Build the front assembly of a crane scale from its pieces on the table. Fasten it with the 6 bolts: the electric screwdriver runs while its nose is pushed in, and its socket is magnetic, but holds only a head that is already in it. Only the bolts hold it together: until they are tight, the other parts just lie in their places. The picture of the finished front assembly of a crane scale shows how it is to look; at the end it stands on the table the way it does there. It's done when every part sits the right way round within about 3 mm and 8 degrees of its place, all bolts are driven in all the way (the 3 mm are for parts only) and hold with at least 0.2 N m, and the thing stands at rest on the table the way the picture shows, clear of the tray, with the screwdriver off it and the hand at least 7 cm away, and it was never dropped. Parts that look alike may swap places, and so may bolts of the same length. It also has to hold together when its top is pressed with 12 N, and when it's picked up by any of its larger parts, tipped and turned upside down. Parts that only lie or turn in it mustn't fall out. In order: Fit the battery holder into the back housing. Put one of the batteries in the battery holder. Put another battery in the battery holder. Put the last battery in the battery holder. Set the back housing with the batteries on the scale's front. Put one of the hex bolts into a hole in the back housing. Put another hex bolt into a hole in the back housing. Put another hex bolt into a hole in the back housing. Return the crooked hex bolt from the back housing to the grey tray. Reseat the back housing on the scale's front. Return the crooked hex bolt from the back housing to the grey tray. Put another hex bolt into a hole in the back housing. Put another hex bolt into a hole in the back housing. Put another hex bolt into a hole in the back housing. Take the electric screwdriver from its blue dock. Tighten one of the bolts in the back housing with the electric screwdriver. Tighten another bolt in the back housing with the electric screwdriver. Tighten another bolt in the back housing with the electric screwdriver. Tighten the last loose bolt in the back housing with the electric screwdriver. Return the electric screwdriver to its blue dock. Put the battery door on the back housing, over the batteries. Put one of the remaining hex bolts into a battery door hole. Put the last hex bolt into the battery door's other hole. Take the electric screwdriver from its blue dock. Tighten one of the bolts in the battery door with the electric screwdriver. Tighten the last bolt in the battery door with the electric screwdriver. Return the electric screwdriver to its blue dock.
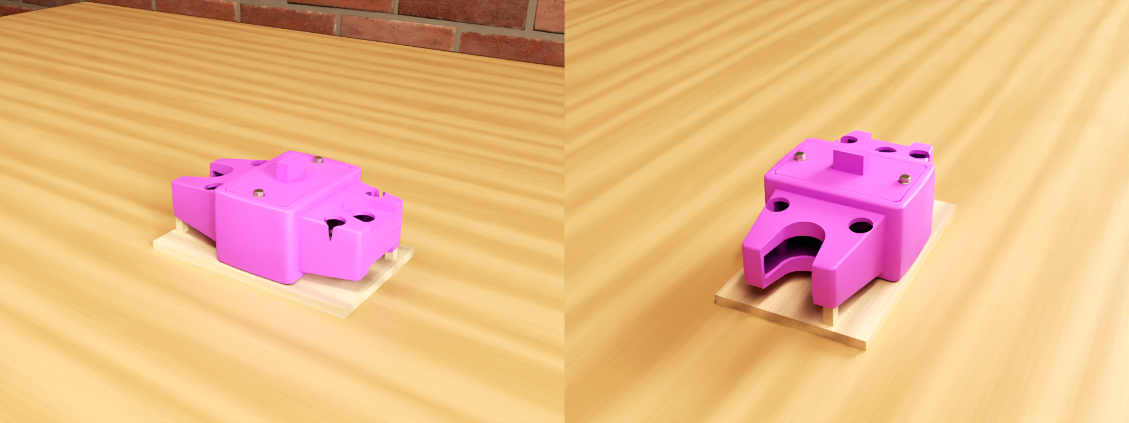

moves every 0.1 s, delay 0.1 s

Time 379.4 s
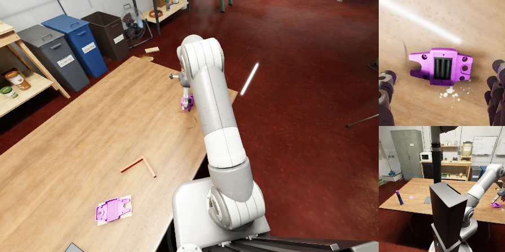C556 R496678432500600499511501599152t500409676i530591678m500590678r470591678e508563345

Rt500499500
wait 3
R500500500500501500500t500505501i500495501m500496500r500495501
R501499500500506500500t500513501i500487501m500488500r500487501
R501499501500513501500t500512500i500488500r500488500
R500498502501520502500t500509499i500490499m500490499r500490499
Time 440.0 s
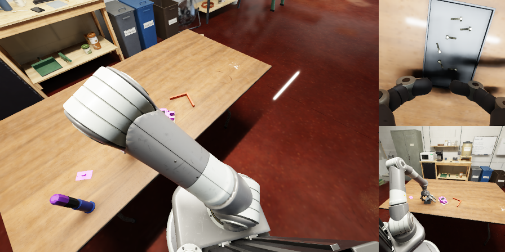C556 R430689347501600499558500582023t500474657i530621660m500520659r470622659e469549291

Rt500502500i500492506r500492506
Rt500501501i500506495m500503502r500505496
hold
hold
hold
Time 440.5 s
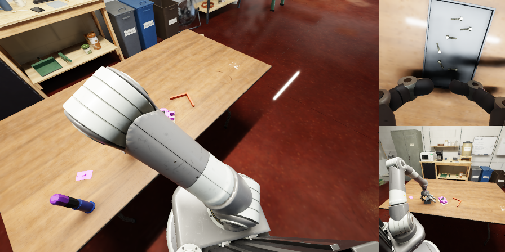C556 R430689347501600499558500582023t500475658i530625657m500522660r470624657e469549291

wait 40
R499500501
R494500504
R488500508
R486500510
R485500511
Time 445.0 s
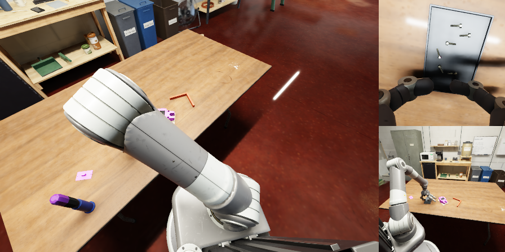C556 R427689349501600499558500581023t500475658i530625657m500522660r470624657e468550292

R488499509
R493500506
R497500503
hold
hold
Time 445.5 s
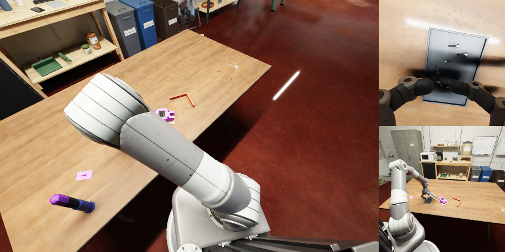C556 R422689353501600499558500581023t500475658i530625657m500522660r470624657e465554294

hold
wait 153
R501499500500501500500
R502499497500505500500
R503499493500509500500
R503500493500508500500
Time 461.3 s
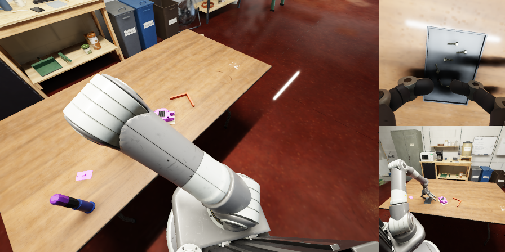C556 R423689352501600499564500577023t500475658i530625657m500522660r470624657e465553292

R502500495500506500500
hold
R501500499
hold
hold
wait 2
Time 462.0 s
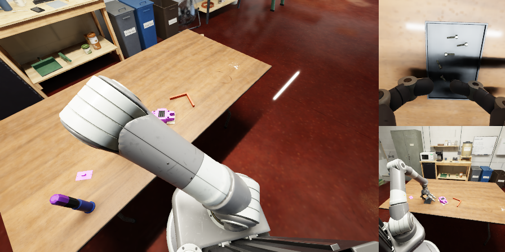C556 R424689350501600499568500574023t500475658i530625657m500522660r470624657e465553291

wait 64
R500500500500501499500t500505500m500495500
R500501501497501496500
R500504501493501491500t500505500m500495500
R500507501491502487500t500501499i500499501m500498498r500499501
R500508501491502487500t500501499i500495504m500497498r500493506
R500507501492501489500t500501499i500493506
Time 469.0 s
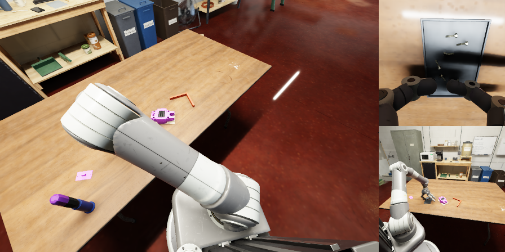C556 R424691350515598489570497572013t500480657i530624658m500517659r470624658e458563295

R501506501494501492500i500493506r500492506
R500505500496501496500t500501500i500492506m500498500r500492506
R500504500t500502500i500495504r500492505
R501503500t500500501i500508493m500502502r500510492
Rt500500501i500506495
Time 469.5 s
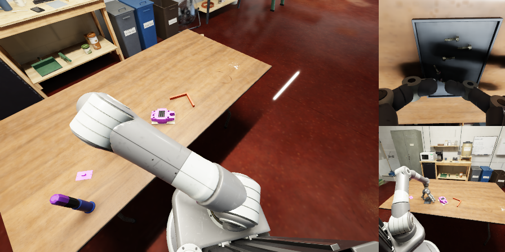C556 R424693350525595481570496571009t500482657i530614666m500514659r470611667e454570299

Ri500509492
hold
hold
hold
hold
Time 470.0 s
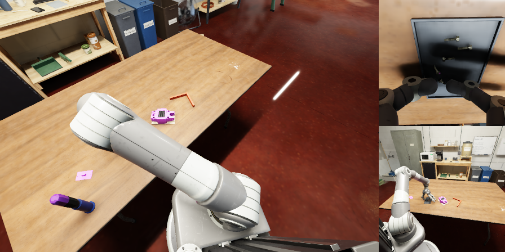C556 R425693350525595481571496571012t500481658i530625657m500516660r470624657e454569299

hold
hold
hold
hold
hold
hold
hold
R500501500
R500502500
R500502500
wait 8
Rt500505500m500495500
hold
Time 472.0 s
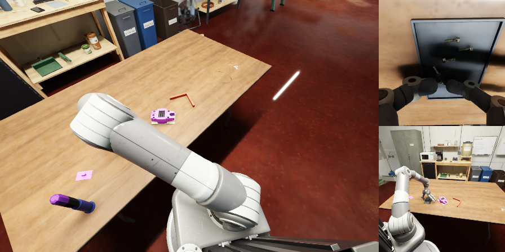C556 R424694350525595481570496571011t500482658i530625657m500516660r470624657e454570299

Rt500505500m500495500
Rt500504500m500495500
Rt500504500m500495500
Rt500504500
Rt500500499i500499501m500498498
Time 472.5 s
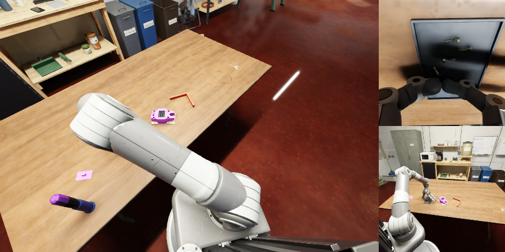C556 R425694350525595481571496571000t500487659i530625657m500510661r470624657e454570299

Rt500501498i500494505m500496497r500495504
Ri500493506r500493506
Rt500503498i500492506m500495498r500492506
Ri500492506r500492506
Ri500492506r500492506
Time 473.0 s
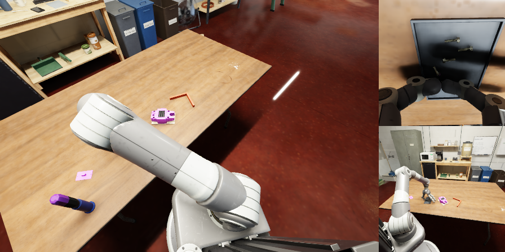C556 R425694350525595481571496571000t500487658i530618662m500509660r470616664e454570299

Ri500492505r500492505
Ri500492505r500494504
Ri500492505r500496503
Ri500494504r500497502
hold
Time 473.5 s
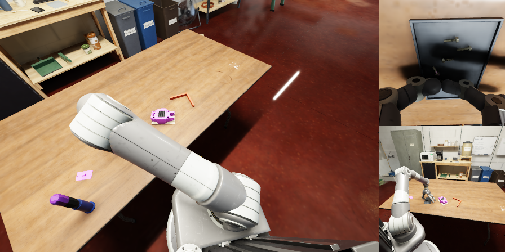C556 R425694350525595482571495571000t500487658i530614665m500509660r470607670e454570299

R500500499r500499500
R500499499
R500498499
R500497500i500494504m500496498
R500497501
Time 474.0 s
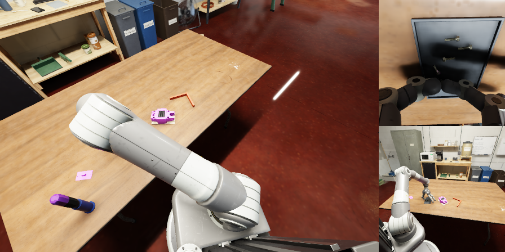C556 R424693350525595481570495571000t500487658i530612667m500509660r470606671e454569299

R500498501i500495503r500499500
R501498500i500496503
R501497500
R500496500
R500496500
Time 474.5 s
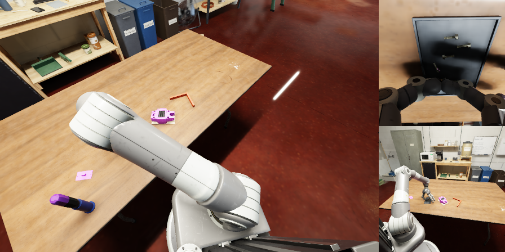C556 R425692350525595481570496571000t500487658i530606671m500508660r470605671e455568299

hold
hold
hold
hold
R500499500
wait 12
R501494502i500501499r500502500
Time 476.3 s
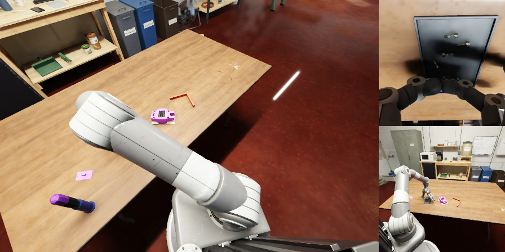C556 R425691350525595481570496571000t500487658i530605671m500508660r470605671e455568299

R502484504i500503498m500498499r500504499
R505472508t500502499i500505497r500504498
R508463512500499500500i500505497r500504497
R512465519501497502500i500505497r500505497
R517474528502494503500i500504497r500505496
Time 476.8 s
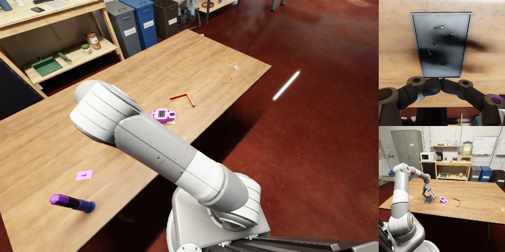C556 R428676356523596483569496572000t500487658i530611668m500508660r470612667e461560299

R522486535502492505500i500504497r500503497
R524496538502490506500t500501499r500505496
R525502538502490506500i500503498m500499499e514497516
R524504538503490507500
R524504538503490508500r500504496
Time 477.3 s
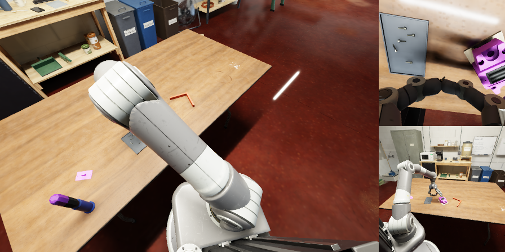C556 R439673375516598489556500583000t500487658i530616664m500508660r470618663e468556306

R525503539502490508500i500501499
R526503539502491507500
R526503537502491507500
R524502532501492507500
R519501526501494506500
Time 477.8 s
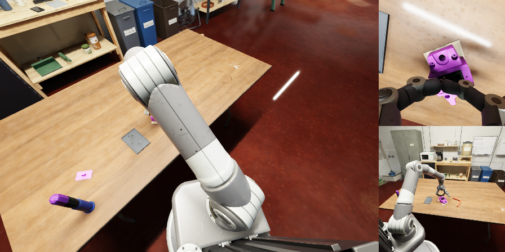C556 R453675397504600494540504592000t500487658i530617663m500508660r470615665e478556319

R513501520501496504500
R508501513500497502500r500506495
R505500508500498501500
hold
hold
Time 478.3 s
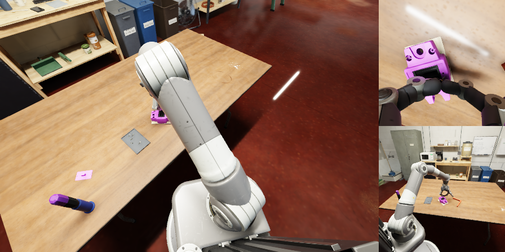C556 R458675405499600494533506594000t500487658i530617663m500508660r470617664e484557326

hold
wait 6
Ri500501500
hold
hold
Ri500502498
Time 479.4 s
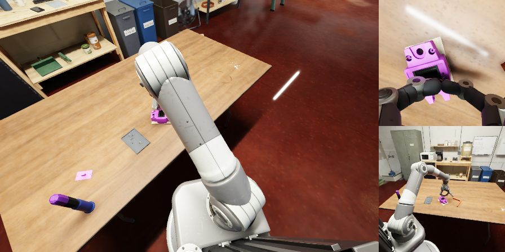C556 R458675405499600494533506594000t500487658i530619662m500508660r470617664e484557326

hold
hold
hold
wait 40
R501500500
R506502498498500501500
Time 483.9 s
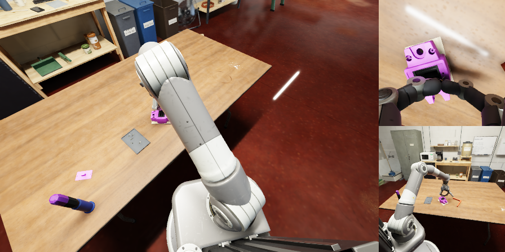C556 R458675405499600494533506594000t500487658i530617664m500508660r470617664e484557326

R513503496495500502500
R518503496493500503500
R520504496493500503500
R517505497494500502500
R511506498496500501500
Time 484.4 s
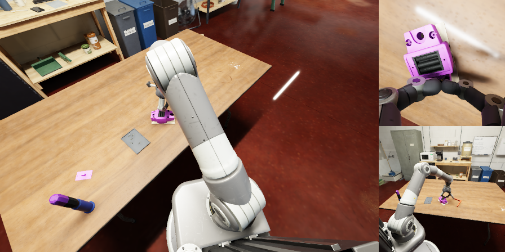C556 R466677403494598483532518593000t500487658i530617664m500508660r470617664e489558331

R506508499
R502510500499500500500
R501510500
R500508501
R500504500
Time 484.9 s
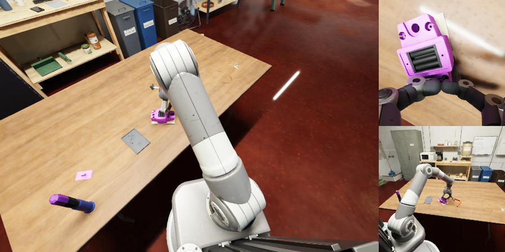C556 R468682403494598481532520593000t500487658i530617664m500508660r470617664e490560334

hold
hold
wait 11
R500501500
R500503500
R500503500e498504499
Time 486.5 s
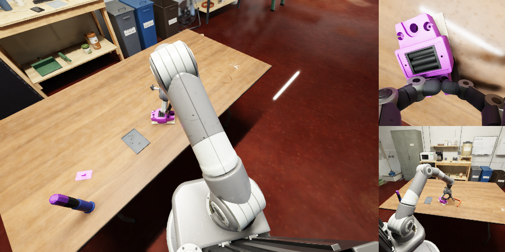C556 R468683403494598481532520593000t500487658i530617664m500508660r470617664e489561334

hold
hold
R500501500
hold
hold
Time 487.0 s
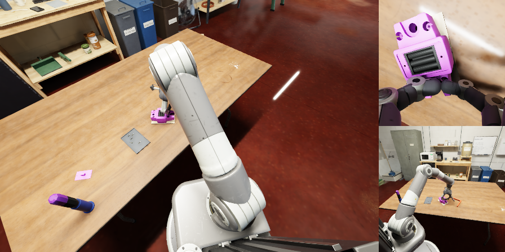C556 R468683403494598481532520593000t500487658i530617664m500508659r470617664e489561334

hold
hold
hold
Ri500505496r500505496
Rt500501500i500502499r500502499
Rt500499500i500499500m500501500r500499500
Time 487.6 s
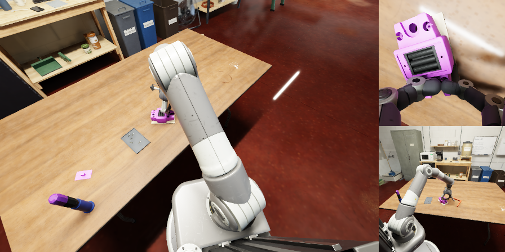C556 R468683403494598481532520593000t500487658i530618663m500508659r470619662e489561334

Rt500498500m500502500r500498502
Rt500497500m500503500
Rt500496500i500501500m500504500
Rt500497500i500503498m500505500r500502498
Ri500505496r500505496
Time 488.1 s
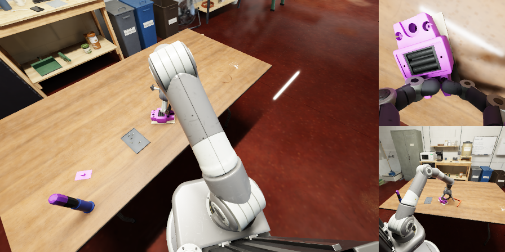C556 R468683403494598481532520593005t500484658i530618663m500512659r470617663e489561334

Rt500500501i500504496r500506495
R501496500502500501500t500492500i500505496m500509500
R501490500504501501500i500505496r500502498
R503486498508501503500i500505496m500506501
R505488496513501504500t500497500i500504496r500501499
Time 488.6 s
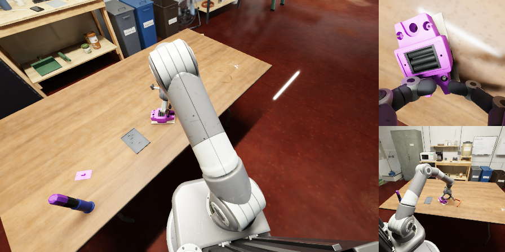C556 R468680403493599486533516593021t500477658i530622660m500521660r470623659e491555330

R506491495514501504500r500503497
R504493497510500503500i500503497
R502497499505500501500i500503497
Rr500504496
hold
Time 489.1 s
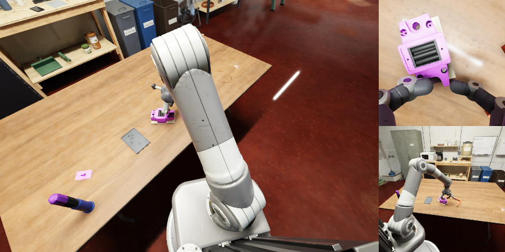C556 R470677402487599503533501594024t500475658i530621660m500522660r470622660e494547322

hold
Ri500503497
hold
hold
Ri500503497
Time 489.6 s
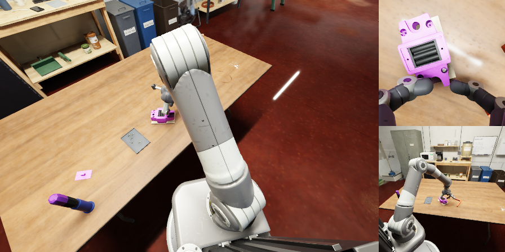C556 R470677402487599503533501594024t500475658i530619662m500522660r470622659e494547322

hold
Ri500503497
Ri500503497
Ri500503497
hold
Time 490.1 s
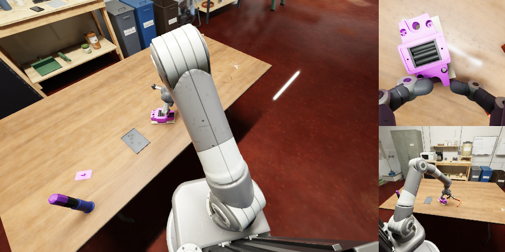C556 R470677402487599503533501594024t500475658i530616664m500522660r470622659e494547322

Ri500505496
hold
Ri500506495
Ri500505496
Ri500504496
Ri500503497
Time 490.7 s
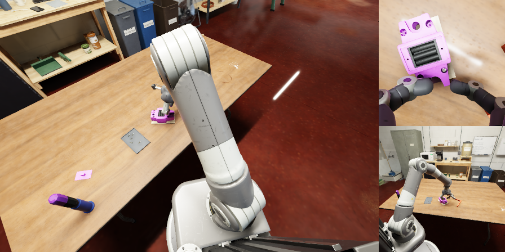C556 R470677402487599503533501594024t500475658i530622659m500522660r470622659e494547322

hold
hold
hold
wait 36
R499499499500502500500
R494499496500508500500
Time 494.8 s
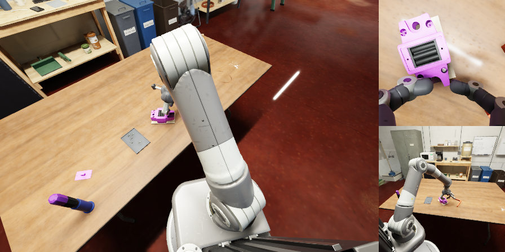C556 R470677402487599503534501594024t500475658i530624657m500522660r470622659e494547322

R489499493500515500500
R484499489500522499500
R481499487499527498500
R479499486499529498500
R478499486499529499500
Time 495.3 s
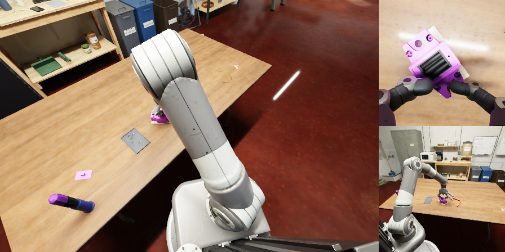C556 R461676395492599507571501570024t500475658i530624657m500522660r470622659e485547313

R478498486499529499500
R478499486499529499500
R478500486498529499500e473511479
R479500486498529499500
R479500486498529499500
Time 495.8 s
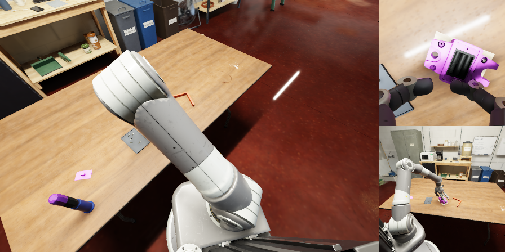C556 R449675387498600507598501520024t500475658i530624657m500522660r470622659e471551302

R480500486498529500500
R480500486499529500500
R480499486499529500500
R478499487498528500500
R478500488498528500500
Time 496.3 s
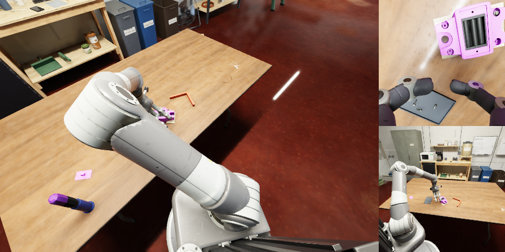C556 R437675378501600504593500464024t500475658i530624657m500522660r470622659e460558293

R479500488498529501500
R479500486498529501500
R479499487499529501500
R479502487499528501500
R479510487499525501500
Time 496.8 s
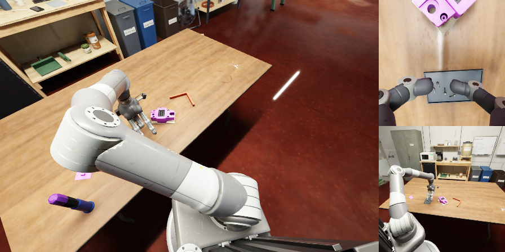C556 R425675372502600501563500422024t500475658i530624657m500522660r470622659e454565286

R482519489499520501500
R487525491500511501500
R493525494500504501500
R496518496
R498510499
